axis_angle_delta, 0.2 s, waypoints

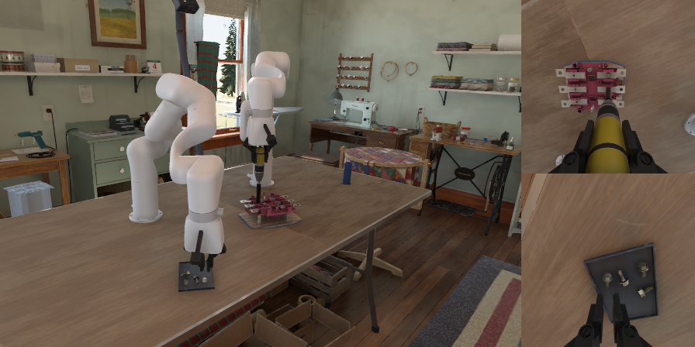R 570 -441 817, -11 12 -99, -78 -63 1, 12. L 374 -28 1019, -1 1 -100, -38 -92 -1, 35. Camera 1310 -1024 1345, -66 70 -28, 72 69 3

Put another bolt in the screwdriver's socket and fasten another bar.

right position: 0.1 -0.1 -0.7; rotation: 0.78 0.57 0.27 1.9
left position: -0.1 -0.1 0.7; rotation: -0.21 0.85 -0.49 0.3; gripper: 2.0
